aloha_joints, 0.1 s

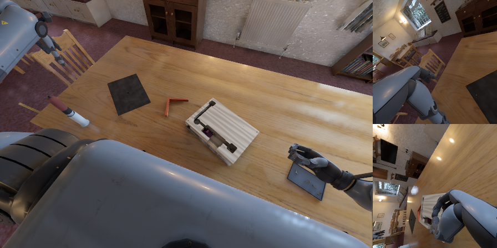R joints -32 39 24 119 116 -74 44, 363 -289 193, -8 100 5, 81 9 -58, 0, tips 18 40 108, 24 50 108, 6 44 72, -13 41 64. L joints -33 79 38 96 56 -73 51, 397 726 304, 0 0 -100, -53 -85 0, 96, tips 17 13 122, 29 -106 123, 6 -107 124, -18 -107 121. Torso joints 675. Base. Head 21 62. Camera 110 23 651, 44 17 -88, 36 -93 0
[-0.582, 1.374, 0.671, 1.682, 0.976, -1.268, 0.884, 1.00, 0.017, 0.013, 0.122, 0.029, -0.106, 0.123, 0.006, -0.107, 0.124, -0.018, -0.107, 0.121, -0.553, 0.683, 0.417, 2.084, 2.022, -1.287, 0.776, 0.00, 0.018, 0.040, 0.108, 0.024, 0.050, 0.108, 0.006, 0.044, 0.072, -0.013, 0.041, 0.064, 0.675, 0.000, 0.000, 0.000, 0.366, 1.086]

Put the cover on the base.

[-0.582, 1.374, 0.672, 1.683, 0.976, -1.268, 0.884, 1.00, 0.017, 0.013, 0.122, 0.029, -0.107, 0.124, 0.006, -0.095, 0.124, -0.018, -0.102, 0.122, -0.553, 0.683, 0.417, 2.084, 2.023, -1.287, 0.776, 0.00, 0.018, 0.041, 0.107, 0.024, 0.049, 0.108, 0.006, 0.044, 0.072, -0.013, 0.041, 0.064, 0.675, 0.000, 0.000, 0.000, 0.366, 1.086]
